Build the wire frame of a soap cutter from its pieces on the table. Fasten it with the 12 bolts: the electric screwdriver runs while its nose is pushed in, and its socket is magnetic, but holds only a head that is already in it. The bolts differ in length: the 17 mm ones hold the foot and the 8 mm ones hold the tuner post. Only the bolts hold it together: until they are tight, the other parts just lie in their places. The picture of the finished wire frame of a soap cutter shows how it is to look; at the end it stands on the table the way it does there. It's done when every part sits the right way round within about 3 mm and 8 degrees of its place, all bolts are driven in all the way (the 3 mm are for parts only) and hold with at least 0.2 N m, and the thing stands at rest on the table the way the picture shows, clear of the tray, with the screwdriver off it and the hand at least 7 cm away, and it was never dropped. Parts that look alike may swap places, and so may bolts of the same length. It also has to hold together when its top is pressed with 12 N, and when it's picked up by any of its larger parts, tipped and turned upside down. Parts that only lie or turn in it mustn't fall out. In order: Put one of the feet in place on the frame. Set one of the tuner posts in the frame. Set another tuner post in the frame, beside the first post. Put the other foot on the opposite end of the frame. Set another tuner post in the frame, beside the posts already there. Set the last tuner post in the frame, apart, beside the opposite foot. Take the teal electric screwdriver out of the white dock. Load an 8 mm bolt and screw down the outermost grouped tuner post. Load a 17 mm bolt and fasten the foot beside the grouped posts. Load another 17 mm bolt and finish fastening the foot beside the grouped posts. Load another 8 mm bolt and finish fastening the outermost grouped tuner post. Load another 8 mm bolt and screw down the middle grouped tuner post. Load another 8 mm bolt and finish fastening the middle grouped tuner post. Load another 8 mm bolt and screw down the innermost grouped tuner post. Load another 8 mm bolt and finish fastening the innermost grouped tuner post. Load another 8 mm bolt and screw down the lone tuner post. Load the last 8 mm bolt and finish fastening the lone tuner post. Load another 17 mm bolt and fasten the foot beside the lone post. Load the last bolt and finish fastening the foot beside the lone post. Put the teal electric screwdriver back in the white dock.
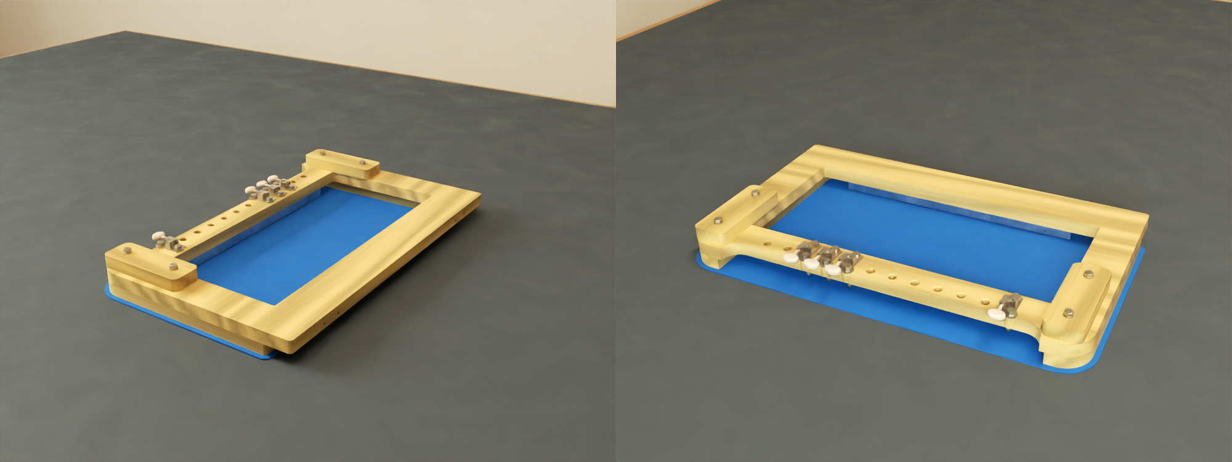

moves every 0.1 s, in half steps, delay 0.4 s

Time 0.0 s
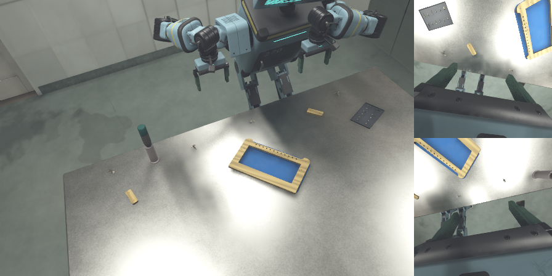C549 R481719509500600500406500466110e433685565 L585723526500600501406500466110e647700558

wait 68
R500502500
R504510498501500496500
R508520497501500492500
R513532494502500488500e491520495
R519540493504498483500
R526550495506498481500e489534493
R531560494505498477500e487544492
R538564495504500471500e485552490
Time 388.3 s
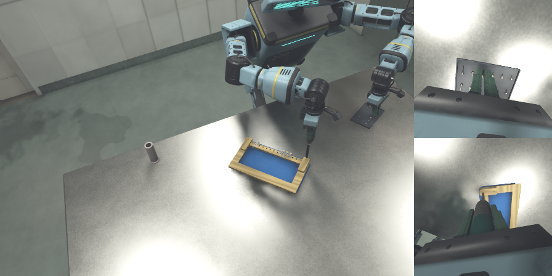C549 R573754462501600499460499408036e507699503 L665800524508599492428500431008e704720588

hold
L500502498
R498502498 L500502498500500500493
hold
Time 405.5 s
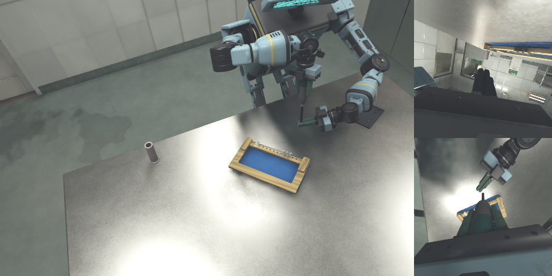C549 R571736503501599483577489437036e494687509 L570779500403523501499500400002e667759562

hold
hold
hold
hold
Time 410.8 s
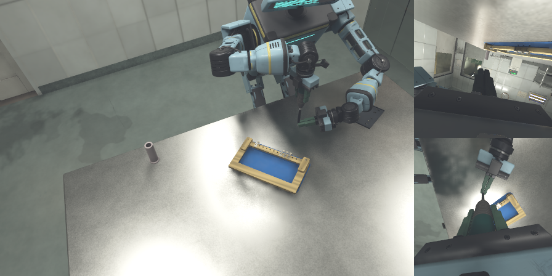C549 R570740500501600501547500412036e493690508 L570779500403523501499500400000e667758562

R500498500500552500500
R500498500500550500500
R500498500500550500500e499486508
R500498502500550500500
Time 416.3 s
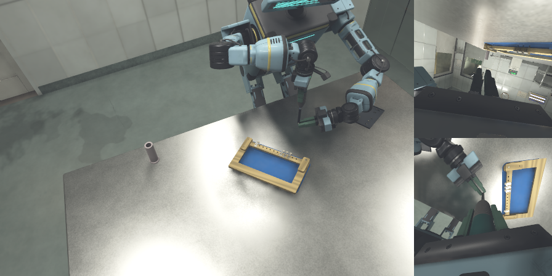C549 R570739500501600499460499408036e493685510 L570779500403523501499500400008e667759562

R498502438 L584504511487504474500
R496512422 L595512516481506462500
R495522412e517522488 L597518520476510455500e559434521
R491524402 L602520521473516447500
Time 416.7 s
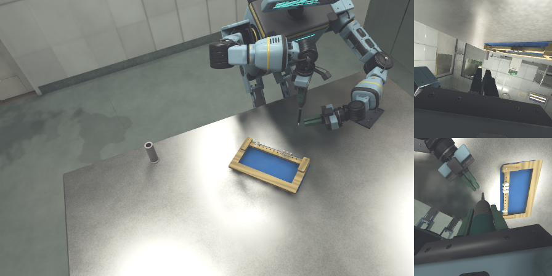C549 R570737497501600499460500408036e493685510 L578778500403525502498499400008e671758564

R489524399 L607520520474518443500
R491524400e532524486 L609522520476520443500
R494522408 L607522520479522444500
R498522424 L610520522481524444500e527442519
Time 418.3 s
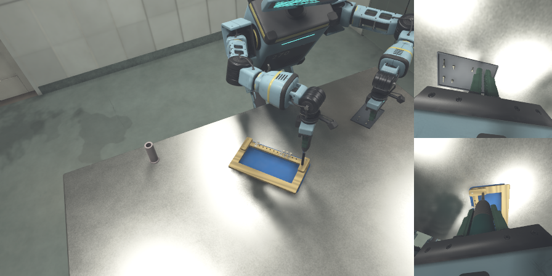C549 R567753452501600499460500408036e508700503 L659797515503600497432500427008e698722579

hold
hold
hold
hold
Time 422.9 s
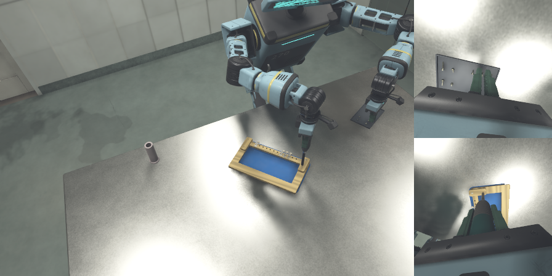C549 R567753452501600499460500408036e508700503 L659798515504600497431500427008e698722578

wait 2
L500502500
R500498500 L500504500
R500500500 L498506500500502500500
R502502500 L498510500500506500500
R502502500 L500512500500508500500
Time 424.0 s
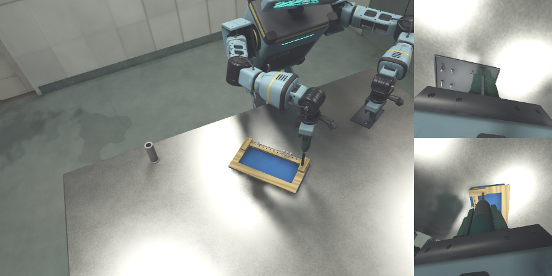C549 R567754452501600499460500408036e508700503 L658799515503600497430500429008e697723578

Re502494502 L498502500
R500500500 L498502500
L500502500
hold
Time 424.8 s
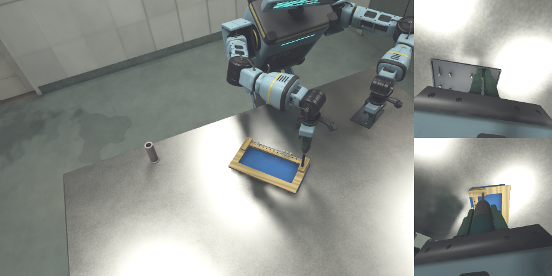C549 R567755452500600499460500408036e509700503 L658802515503600496427500432008e698725578

hold
hold
hold
hold
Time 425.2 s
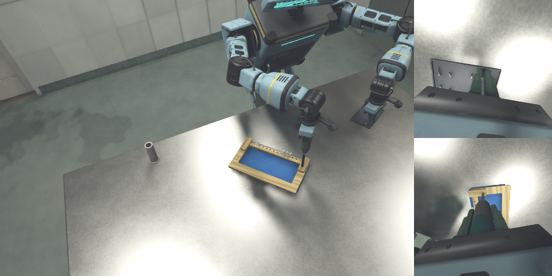C549 R567755452500600499460500408036e509700503 L658802515503600496427500432008e698725578

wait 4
L500502500500500500492
R500500500
R500504500500500498500
R502510500
R502512500
R502512500
R502510500
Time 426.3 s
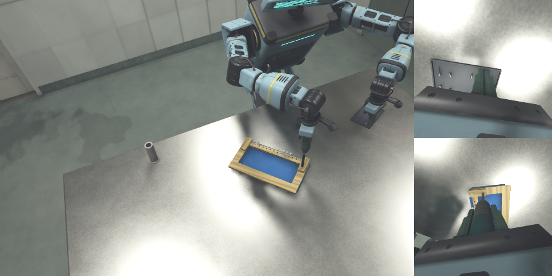C549 R567756452500600499460500408036e508700503 L658802515503600497427500432002e698725578

hold
R500508500
R500508500
hold
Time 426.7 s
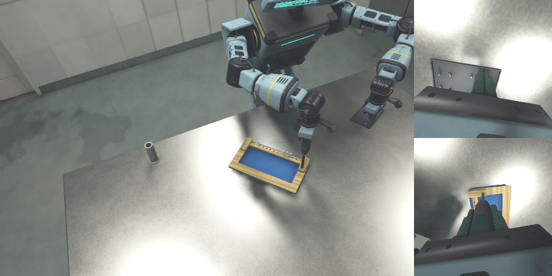C549 R567758452501600499460500408036e508701502 L658802515503600496427500432002e697725578

R502508500
hold
R502510500
hold
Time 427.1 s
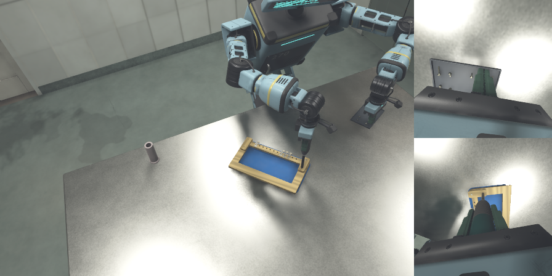C549 R567758452501600499460500408036e508702502 L658802515503600496427500432002e697725578

hold
hold
hold
R500510500
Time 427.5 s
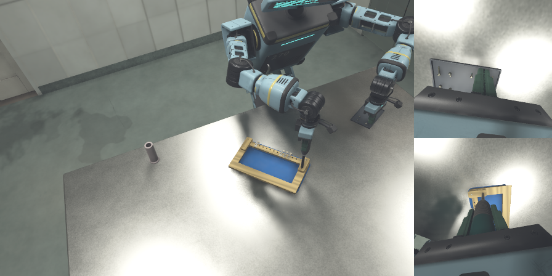C549 R567758452501600499460499408036e508702502 L658802515503600496427500432002e697725578

hold
R502510500
hold
hold
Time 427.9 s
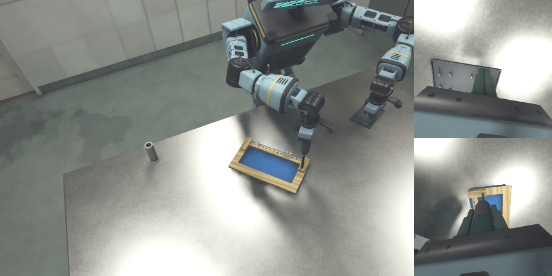C549 R567758452501600499460499408036e508702502 L658802515503600496427500432002e697725578

hold
hold
hold
R502510500
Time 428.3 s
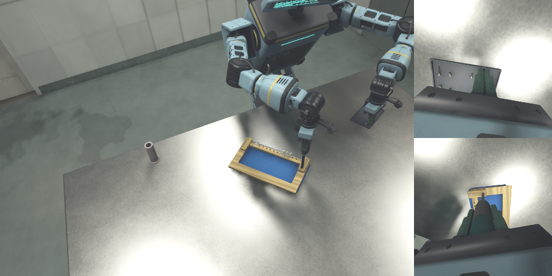C549 R567758452500600499460499408036e508702502 L658802515503600496427500432002e697725578

hold
hold
hold
hold
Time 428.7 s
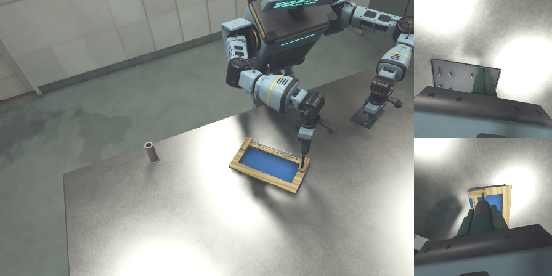C549 R567759452500600499460499408036e508702502 L658802515503600496427500432002e697725578

R500508500
hold
R500510500
hold
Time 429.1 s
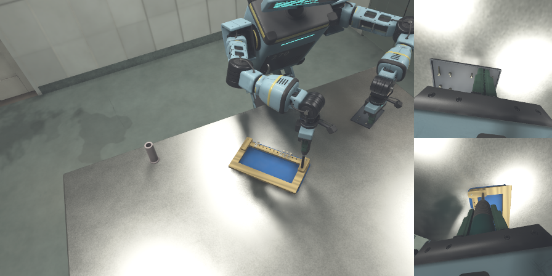C549 R567759452500600499460499408036e508702502 L658802515503600496427500432002e697725578

hold
R502508498
hold
R502510500
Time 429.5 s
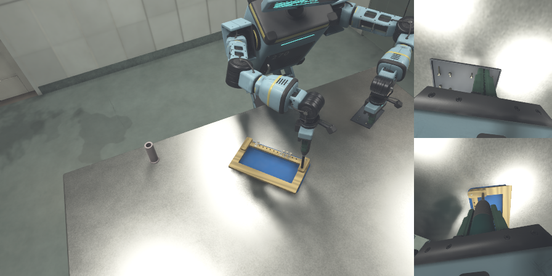C549 R567759452501600499460499408036e508702502 L658802515503600496427500432002e698725578

hold
hold
hold
hold
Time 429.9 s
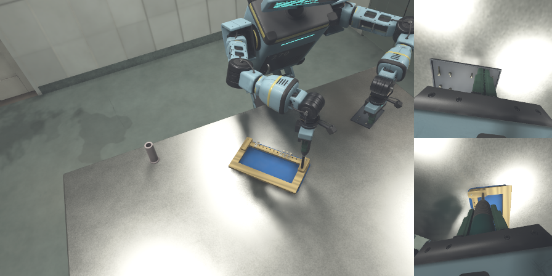C549 R567759452501600499460500408036e508702502 L658802515503600496427500432002e698725578

hold
hold
R500510500
hold
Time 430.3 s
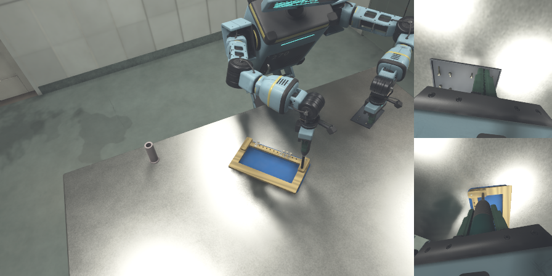C549 R567759452501600499460499408036e508702502 L658802515503600496427500432002e698725578

hold
hold
hold
hold
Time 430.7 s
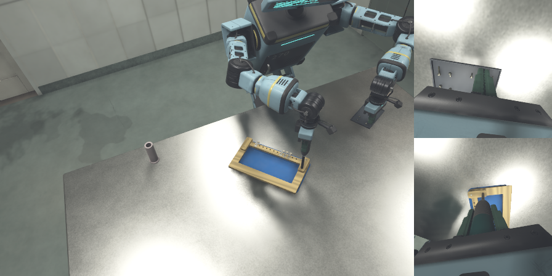C549 R567759452501600499460499408036e508702502 L658802515503600496427500432002e698725578

hold
hold
hold
hold
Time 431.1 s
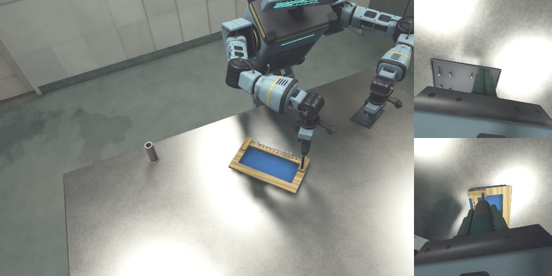C549 R567759452501600499460499408036e508703502 L658802515503600496427500432002e698725578

hold
hold
hold
hold
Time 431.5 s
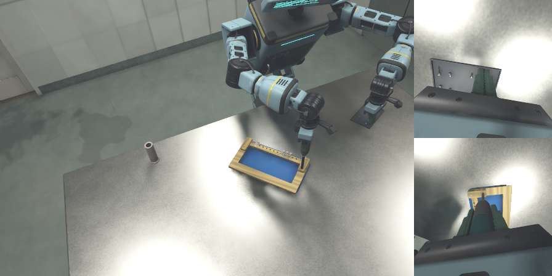C549 R567760452501600499461499408036e508703502 L658802515503600496427500432002e698725578

hold
hold
hold
hold
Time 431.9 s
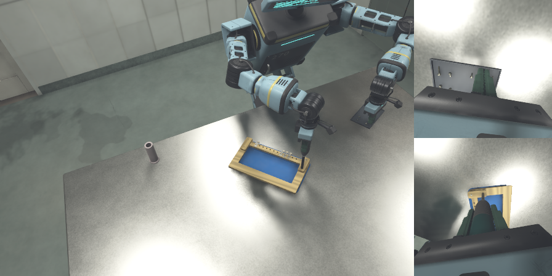C549 R567760452501600499460499408036e508703502 L658802515503600496427500432002e698725578

R502504498
R502502498
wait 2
R500508500
R500510500
hold
R502508500
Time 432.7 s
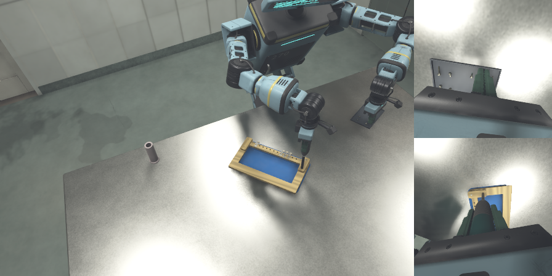C549 R567759452501600500460500408036e508703502 L658802515503600496427500432002e698725578

hold
hold
hold
hold
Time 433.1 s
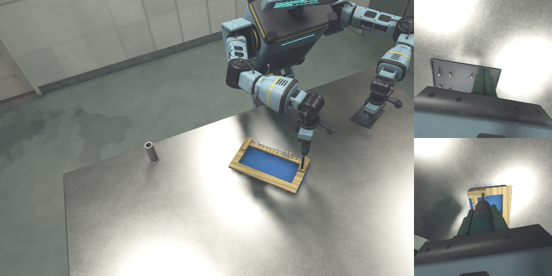C549 R567760452501600499461500408036e508703502 L658802515503600496427500432002e698725578

hold
hold
hold
hold
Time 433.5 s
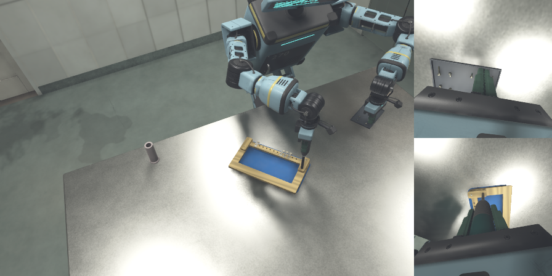C549 R567760452501600499460500408036e508703502 L658802515503600496427500432002e697725578

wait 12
R500506500500498498500 L500500498
R500504500500496498500 L500496498
R502498500500494500500 L498482498
R502492500500494500500 L496466499500500502500
R502490500500496498500 L483458496501496508500e500478502
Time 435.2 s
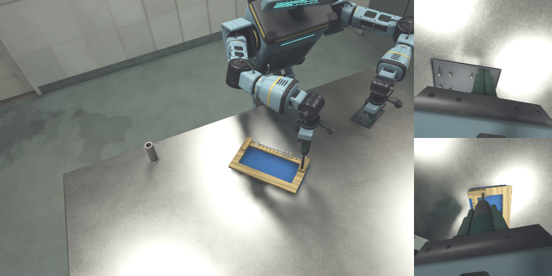C549 R567760452501600499460500408036e508703502 L658802515503600496427500432002e697725578

R500486500500498498500 L465458494502490516500
R502486500 L438464490502482530500
L416474487506474544500
L396476479509470551500e488524483
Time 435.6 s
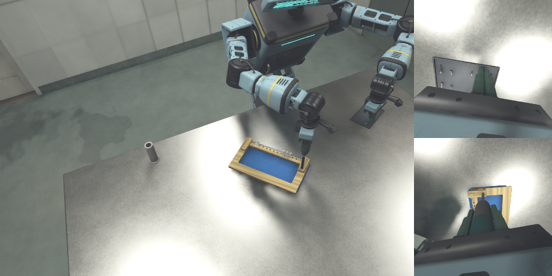C549 R567759452500600499464499407036e508703502 L658798514503600496427499432002e698723578

L384478479511468555500
L378478479515468557500
L380478477518470558500e475546477
L380480477522472560500
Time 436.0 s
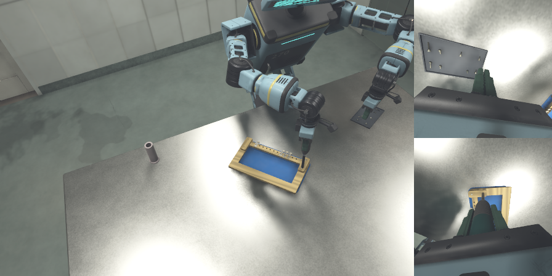C549 R567757452501600499465500406036e508701502 L646790512482598498437487423002e697723577

L382478477524474559500
L382476479527476557500
L385476481529480557500e451564476
L391480482529484551500
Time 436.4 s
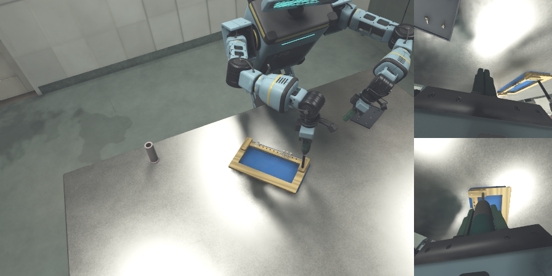C549 R567757452501600499465500406036e508702502 L620786508445583500465477409002e692731572

L401486484523488541500
L412494491516492528500
L421500496510494519500
L437502498
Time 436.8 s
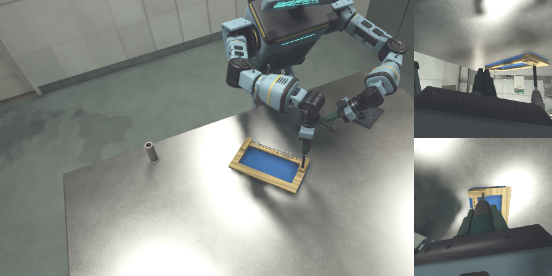C549 R567757452501600499465500406036e508702502 L595780503415553502490487401002e683744567

L460506501
L480504501500500500500
hold
hold
